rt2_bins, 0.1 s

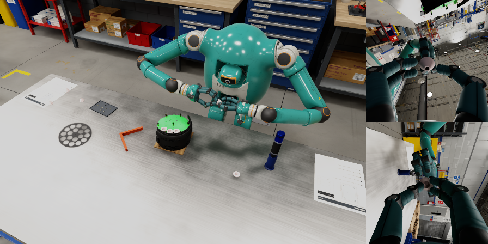R 332 -18 243, 3 100 -9, -8 9 99, 11, tips 0 -15 145, 12 13 147, -12 13 147. L 332 5 240, 0 -100 0, 94 0 34, 34, tips 0 26 130, 12 -25 130, -12 -25 130. Base. Camera 1306 250 1007, -68 -31 -67, -41 91 -1

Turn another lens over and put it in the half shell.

0 131 122 128 117 117 130 255 128 128 128 128 128 128 128 128 128 128 139 129 138 128 128 187 128 128 128 128 128 128 128 128 128 128 128 128
